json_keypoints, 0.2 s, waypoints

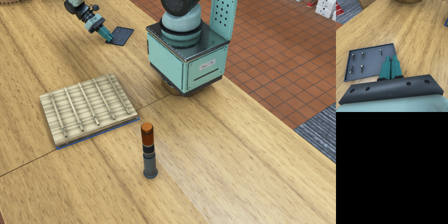R 118 -445 23, -39 69 -61, 82 56 11, 6. Camera 645 818 912, -39 -57 -73, -82 57 -1
{"arm": {"points": [164.2, -528.5, 96.4, 107.1, -452.7, 21.8, 128.5, -438.2, 24.6]}}

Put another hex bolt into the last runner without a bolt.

{"arm": {"points": [165.3, -525.7, 101.8, 110.5, -448.7, 27.2, 127.1, -437.5, 29.3]}}
